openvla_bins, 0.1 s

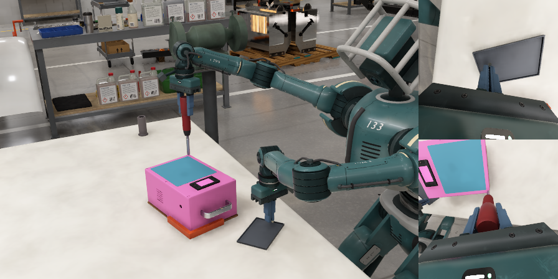R -81 -99 1677, 2 94 35, -68 -24 69, 34. L 188 243 1506, 5 92 38, -82 25 -51, 2. Base. Camera 833, -5 -93 -38

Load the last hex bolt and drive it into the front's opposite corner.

128 125 127 128 128 128 1 127 127 128 132 117 123 0 128 128 128
